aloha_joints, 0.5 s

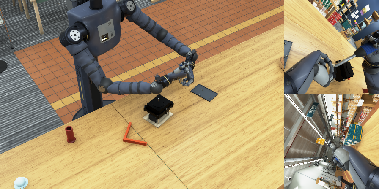R joints 38 -3 -23 69 124 -42 14, 616 97 347, -27 81 53, 95 31 1, 0, tips 66 95 79, 21 40 77, 5 37 75, -11 35 73, -28 43 75. L joints 32 35 -32 79 105 -53 31, 588 116 141, -23 -96 -18, -93 16 34, 0, tips 19 -40 106, 20 -53 107, 6 -45 62, -10 -43 56, -22 -42 51. Torso joints 679. Base. Camera 1391 -1172 1415, -48 56 -67, 76 64 -1
[0.562, 0.614, -0.557, 1.376, 1.838, -0.921, 0.538, 0.00, 0.019, -0.040, 0.106, 0.020, -0.053, 0.107, 0.006, -0.045, 0.062, -0.010, -0.043, 0.056, -0.022, -0.042, 0.051, 0.658, -0.045, -0.405, 1.209, 2.164, -0.730, 0.242, 0.00, 0.066, 0.095, 0.079, 0.021, 0.040, 0.077, 0.005, 0.037, 0.075, -0.011, 0.035, 0.073, -0.028, 0.043, 0.075, 0.679, 0.000, 0.000, 0.000]

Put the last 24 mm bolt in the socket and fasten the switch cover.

[0.636, 0.564, -0.561, 1.229, 1.919, -1.095, 0.450, 0.00, 0.019, -0.044, 0.104, 0.020, -0.049, 0.105, 0.006, -0.045, 0.062, -0.010, -0.043, 0.056, -0.021, -0.042, 0.051, 0.658, -0.043, -0.407, 1.213, 2.161, -0.728, 0.245, 0.00, 0.064, 0.096, 0.080, 0.021, 0.041, 0.072, 0.005, 0.039, 0.068, -0.011, 0.037, 0.068, -0.029, 0.043, 0.073, 0.679, 0.000, 0.000, 0.000]
